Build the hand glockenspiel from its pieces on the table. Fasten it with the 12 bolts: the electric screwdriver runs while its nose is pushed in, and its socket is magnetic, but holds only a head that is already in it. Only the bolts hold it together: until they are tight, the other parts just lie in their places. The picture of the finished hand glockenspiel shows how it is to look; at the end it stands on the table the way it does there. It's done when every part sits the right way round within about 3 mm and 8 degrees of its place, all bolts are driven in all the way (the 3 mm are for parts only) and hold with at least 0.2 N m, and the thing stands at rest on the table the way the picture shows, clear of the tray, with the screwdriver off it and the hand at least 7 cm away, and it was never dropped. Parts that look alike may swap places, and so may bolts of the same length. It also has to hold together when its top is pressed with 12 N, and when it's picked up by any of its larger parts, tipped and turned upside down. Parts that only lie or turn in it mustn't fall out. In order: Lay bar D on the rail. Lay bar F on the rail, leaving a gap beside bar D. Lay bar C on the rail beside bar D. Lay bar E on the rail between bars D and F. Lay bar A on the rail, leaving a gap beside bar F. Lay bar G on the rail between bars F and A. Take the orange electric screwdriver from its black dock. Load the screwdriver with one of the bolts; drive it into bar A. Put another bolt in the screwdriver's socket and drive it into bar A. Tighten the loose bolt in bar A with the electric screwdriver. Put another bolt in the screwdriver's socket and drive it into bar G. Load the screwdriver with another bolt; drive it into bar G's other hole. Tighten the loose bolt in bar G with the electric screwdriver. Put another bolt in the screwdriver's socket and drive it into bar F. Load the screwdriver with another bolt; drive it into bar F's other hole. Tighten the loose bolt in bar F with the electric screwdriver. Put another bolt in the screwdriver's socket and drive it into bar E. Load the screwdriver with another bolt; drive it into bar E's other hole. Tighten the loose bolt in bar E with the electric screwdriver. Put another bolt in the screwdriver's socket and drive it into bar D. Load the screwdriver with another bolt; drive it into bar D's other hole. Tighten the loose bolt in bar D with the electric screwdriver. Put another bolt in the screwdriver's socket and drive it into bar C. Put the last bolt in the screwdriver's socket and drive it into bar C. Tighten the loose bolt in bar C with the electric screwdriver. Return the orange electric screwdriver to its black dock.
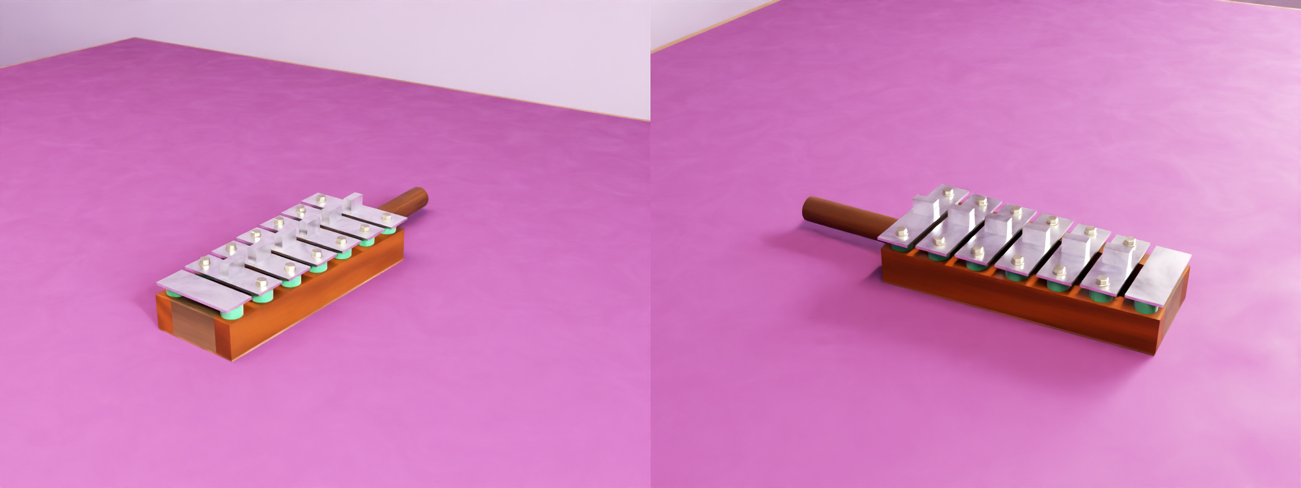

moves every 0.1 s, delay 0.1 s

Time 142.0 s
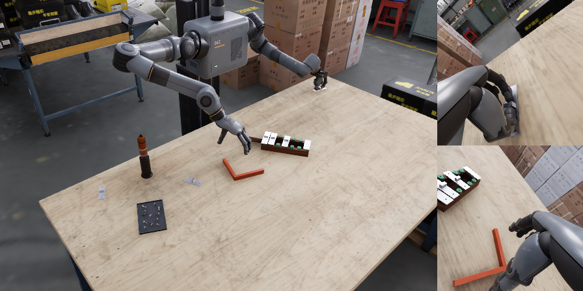C536 R514716542500600500594500466096t517487622i529606623m506607625r482607621e411642580 L642750722500600500434500425000t518465607i525443609m506456574r487460566e557698763

Lt500500499i500502499
Lt501498498i500502497m500500497r500500497
L500499500t501496498i500501498
L500497500t501495499i500503499m500500497r500500497
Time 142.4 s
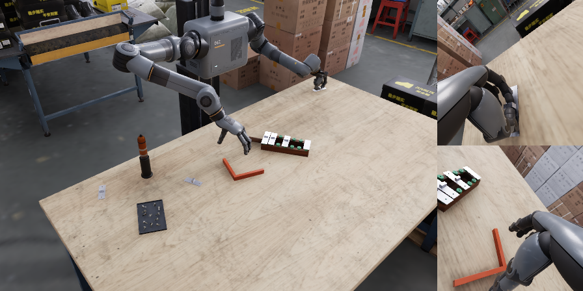C536 R514716542500600500594500466096t517487622i529606623m506607625r482607621e411642580 L642749722500600500434500425000t518465607i525445608m506456573r487460565e557698763

L500494500t500496499m500500497r500500497
L500492500m500500497r500500497
L500490500i500504498m500500497r500500497
L500489500m500500497r500499497
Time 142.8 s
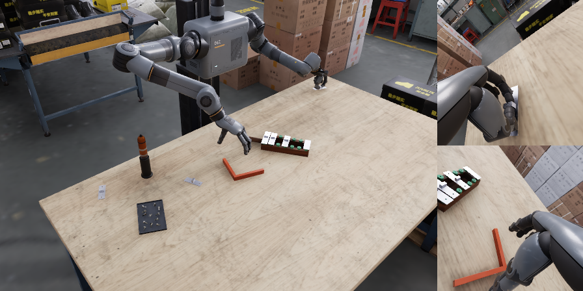C536 R514716542500600500594500466096t517487622i529606623m506607625r482607621e411642580 L642747722500600500434500425000t517464607i525445609m506456569r487460561e557698763

L500490500m500500497
L500492500t501497499
L500495500m500499498r500499499
hold
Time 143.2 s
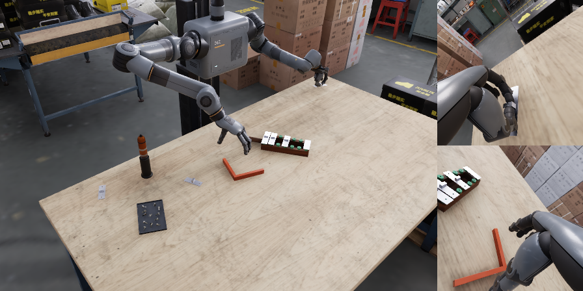C536 R514716542500600500594500466096t517487622i529606623m506607625r482607621e411642580 L642743722500600500434500425000t517464607i525445609m506456566r487459559e557698764

hold
hold
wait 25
Li500504497
L500499500
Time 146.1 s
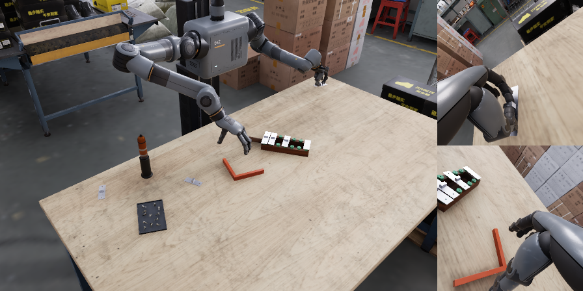C536 R514716542500600500594500466096t517487622i529606623m506607625r482607621e411642580 L642743722500600500434500425000t517464607i525445609m506455565r487458558e557698764

L499495498500501500500
L497491495500503500500
L492492486500507500500
L487495476500512500500e500495504
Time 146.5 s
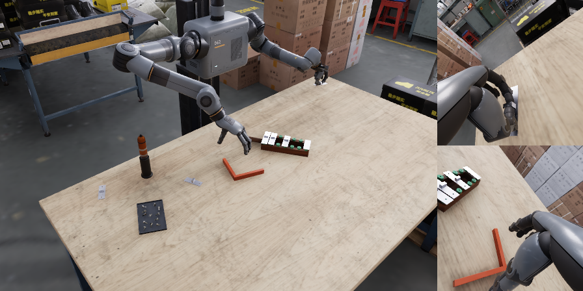C536 R514716542500600500594500466096t517487622i529606623m506607625r482607621e411642580 L640740719500600500430500429000t517464607i525445609m506455565r487458558e557697764

L483496467500516500500
L479497462500519500500
L478497459500520500500e506494503
L477497457500521500500
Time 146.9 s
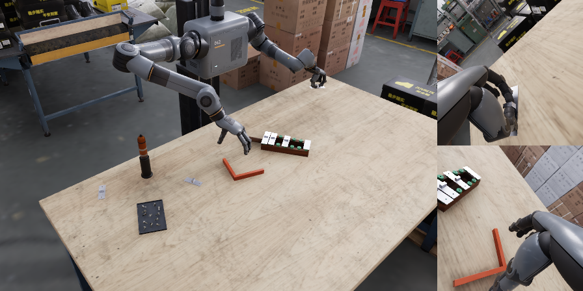C536 R514716542500600500594500466096t517487622i529606623m506607625r482607621e411642580 L632738703501600501413501450000t517464607i525445608m506455565r487458558e559695765

L477496456500521501500t502497499
L478496456499521501500e516497496
L478497456499521500500
L478497457499521500500t501497499
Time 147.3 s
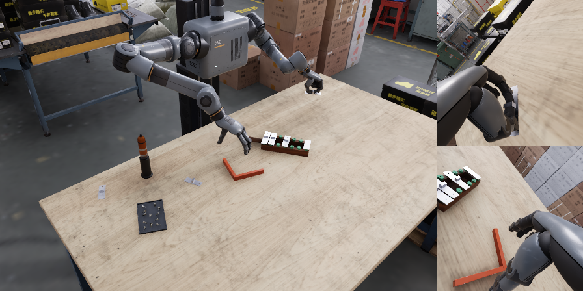C536 R514716542500600500594500466096t517487622i529606623m506607625r482607621e411642580 L622737684501600501402501480000t518464607i525445608m506455565r487458558e565693764

L478496457499521501500e521501489
L478495456499521501500
L478495456499521500500
L478495456500521500500e517512478
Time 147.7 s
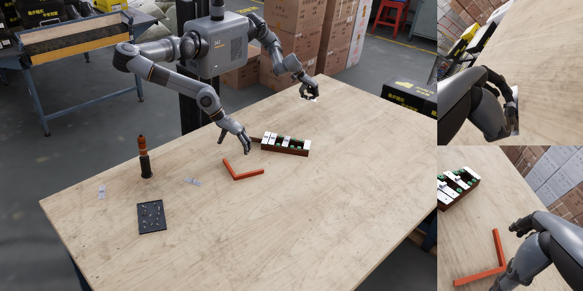C536 R514716542500600500594500466096t517487622i529606623m506607625r482607621e411642580 L612735664501600500401501512000t518464607i525445608m506455565r487458558e575695757

L478496457500522501500
L478497456499522501500
L478497456499521501500
L478497456499521501500
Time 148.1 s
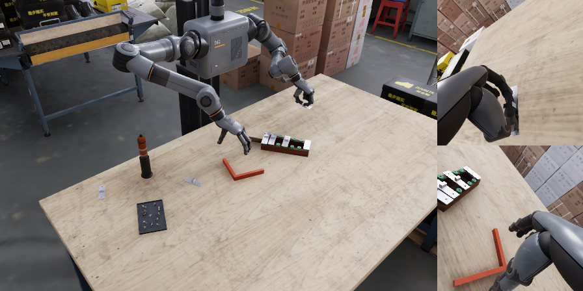C536 R514716542500600500594500466096t517487622i529606623m506607625r482607621e411642580 L602733645501600500410500543000t518464607i525445608m506455565r487458558e583700746

L478496455499521500500
L478496455500521500500
L478496455500521501500i500504498e517506464
L477497456499521501500
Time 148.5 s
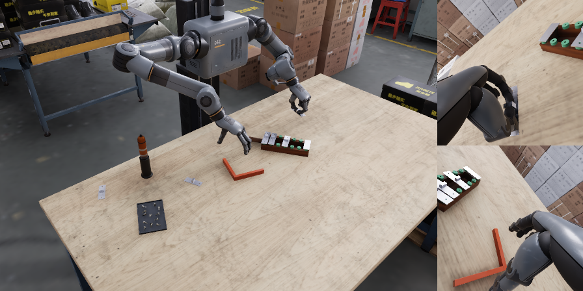C536 R514716542500600500594500466096t517487622i529606623m506607625r482607621e411642580 L593732626501600501428500570000t518464607i525445608m506455565r487458558e590704730

L477496456499521501500
L477495456499522501500
L478495456499522501500
L478496456499521501500
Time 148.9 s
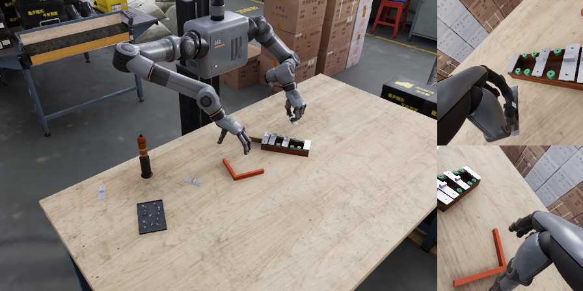C536 R514716542500600500594500466096t517487622i529606623m506607625r482607621e411642580 L583730607501600500454500589000t518464607i525445608m506455565r487458558e595705713

L478496456499521501500
L479496457500520501500
L481499463500517500500
L485502469499514500500
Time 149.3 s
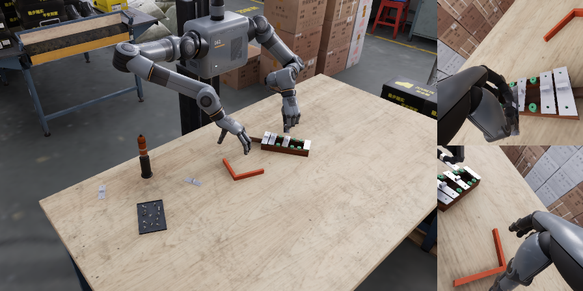C536 R514716542500600500594500466096t517487622i529606623m506607625r482607621e411642580 L573729589501600501482499598000t518464607i525445608m506455565r487458558e597703696

L491507480499510501500
L496510491e501499496
L499508498499501501500
Lt500497499
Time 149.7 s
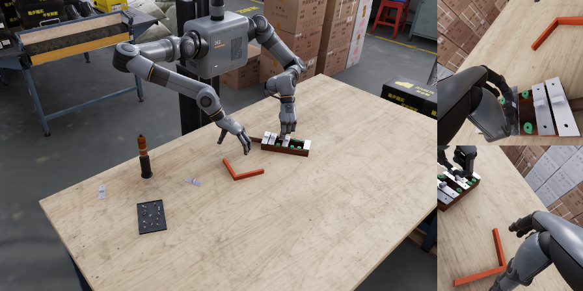C536 R514717542500600500594500466096t517487622i529606623m506607625r482607621e411642580 L571733583500600500491500600000t518464607i525445608m506455565r487458558e597703692

L500500500
hold
hold
hold
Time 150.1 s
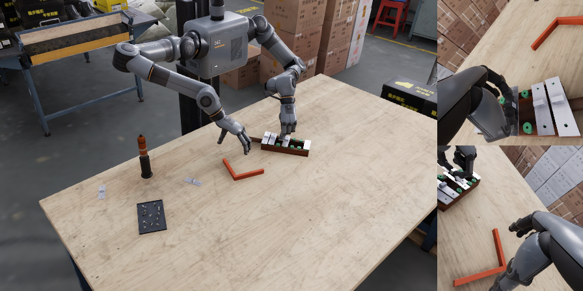C536 R514716542500600500594500466096t517487622i529606623m506607625r482607621e411642580 L571733583500600500491500600000t517464607i525445608m506455565r487458558e597703692

hold
L500500500
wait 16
Lt501497499
L496503500i500503499
L491506499t501498499m500501501r500500501
L491509499
L494512500m500501502
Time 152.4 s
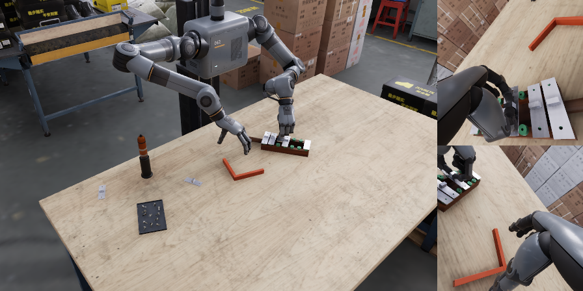C536 R514716542500600500594500466096t517487622i529606623m506607625r482607621e411642580 L568735583500600500491500600000t517464607i525445609m506456566r487458559e595704691

L497511500r500500501
L499508500i500502499m500500502
L500506500500502500500r500501501
L500504500500503500500
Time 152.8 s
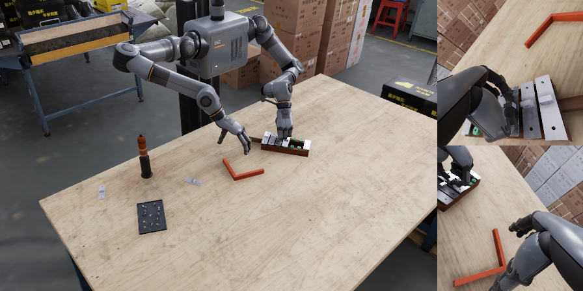C536 R514716542500600500594500466096t517487622i529606623m506607625r482607621e411642580 L567739583500600500492500600000t517465607i525445609m506456568r487458560e594705692

L500502500500504500500r500500501
L500501500500506500500r500500501
L500501500500507500500
L501501500500507500500m500500501
